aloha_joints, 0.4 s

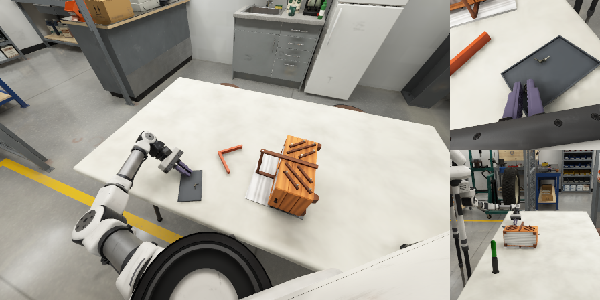R joints -54 65 89 72 65 101 107, 698 21 18, -49 -62 -61, -78 62 0, 9. Torso joints 637. Base. Head -16 49. Camera 244 -21 666, 63 -18 -76, -27 -96 0
[-0.946, 1.140, 1.546, 1.261, 1.128, 1.765, 1.867, 0.08, 0.637, 0.000, 0.000, 0.000, -0.277, 0.857]

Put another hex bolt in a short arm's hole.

[-0.946, 1.138, 1.547, 1.261, 1.129, 1.765, 1.868, 0.05, 0.637, 0.000, 0.000, 0.000, -0.276, 0.857]
